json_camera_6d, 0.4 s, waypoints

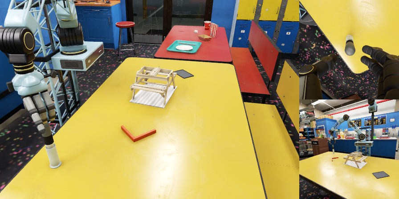R -415 57 861, 1 87 49, 68 35 -64, 62, tips 0 -43 176, 30 42 178, 0 42 178, -30 125 157. Base. Camera 729, -1 -87 -49
{"arm": {"position": [-0.415, 0.057, 0.861], "rotation": [0.735, -0.340, 0.586, 0.678, 0.353, -0.645], "gripper": 0.062, "thumb": [0.000, -0.043, 0.176], "index": [0.030, 0.042, 0.178], "middle": [0.000, 0.042, 0.178], "ring": [-0.030, 0.125, 0.157]}, "base": [0.000, 0.000, 0.000]}

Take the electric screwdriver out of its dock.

{"arm": {"position": [-0.416, 0.069, 0.869], "rotation": [0.739, -0.343, 0.580, 0.673, 0.360, -0.646], "gripper": 0.062, "thumb": [0.000, -0.044, 0.176], "index": [0.030, 0.042, 0.178], "middle": [0.000, 0.042, 0.178], "ring": [-0.030, 0.125, 0.157]}, "base": [0.000, 0.000, 0.000]}
